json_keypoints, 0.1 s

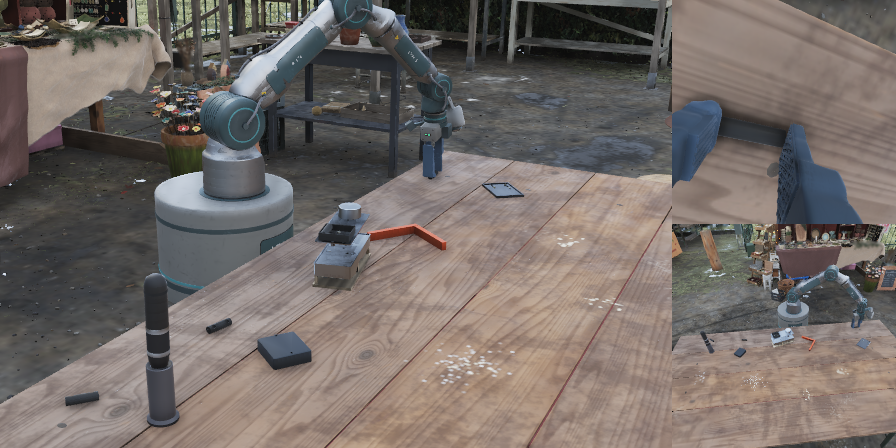R 322 592 24, 0 15 -99, -5 99 15, 47. Base. Camera 1201 -1588 703, -46 82 -34, 87 49 1
{"arm": {"points": [321.8, 574.4, 142.3, 324.1, 559.1, 18.7, 320.5, 624.9, 28.5]}, "base": [0.0, 0.0, 0.000]}

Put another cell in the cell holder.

{"arm": {"points": [321.5, 574.3, 149.5, 323.7, 562.8, 26.5, 320.6, 621.3, 35.2]}}
